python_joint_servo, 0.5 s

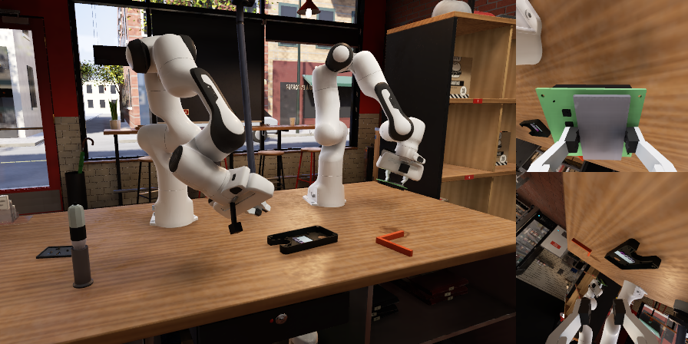R joints -31 17 38 135 67 50 3, 541 -185 166, 0 82 -57, -78 -36 -51, 24. L joints -39 -11 -18 165 11 44 -85, 234 582 125, -1 -36 -93, 33 88 -34, 48. Camera 1410 -542 451, -91 36 -18, 37 93 0
right.servo_j([-0.534, 0.294, 0.657, 2.356, 1.167, 0.870, 0.048])
right.gripper.move(0.024)
left.servo_j([-0.689, -0.191, -0.320, 2.884, 0.184, 0.762, -1.485])
left.gripper.move(0.048)

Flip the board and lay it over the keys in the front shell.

right.servo_j([-0.575, 0.492, 0.702, 2.326, 1.436, 1.145, 0.299])
left.servo_j([-0.486, -0.199, -0.232, 2.894, 0.511, 0.939, -1.388])
left.gripper.move(0.038)
